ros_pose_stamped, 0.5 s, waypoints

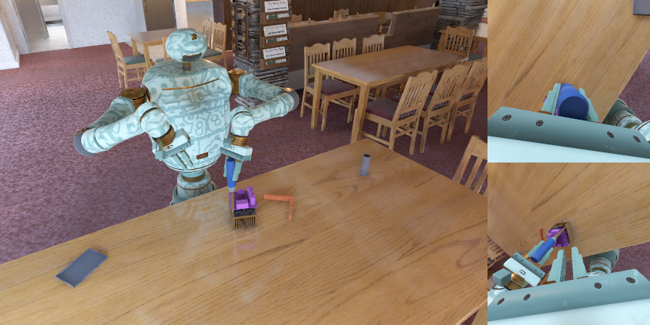R 499 -192 355, 1 43 -90, -34 -85 -40, 13. L 500 -33 258, 12 -32 -94, -94 -35 0, 32. Base. Camera 1409 -492 930, -74 42 -52, 50 86 -2
right_pose: {position: {x: 0.4993, y: -0.1925, z: 0.3554}, orientation: {x: -0.961, y: 0.169, z: 0.035, w: 0.215}}
right_gripper: {position: 0.0127}
left_pose: {position: {x: 0.4998, y: -0.0329, z: 0.2584}, orientation: {x: 0.809, y: -0.562, z: 0.143, w: 0.099}}
left_gripper: {position: 0.0320}
base: {forward: 0.0000, left: 0.0000, turn_left: 0.000}

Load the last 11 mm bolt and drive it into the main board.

right_pose: {position: {x: 0.5000, y: -0.1926, z: 0.3550}, orientation: {x: -0.961, y: 0.169, z: 0.036, w: 0.215}}
left_pose: {position: {x: 0.5003, y: -0.0330, z: 0.2517}, orientation: {x: 0.808, y: -0.563, z: 0.144, w: 0.098}}
left_gripper: {position: 0.0001}
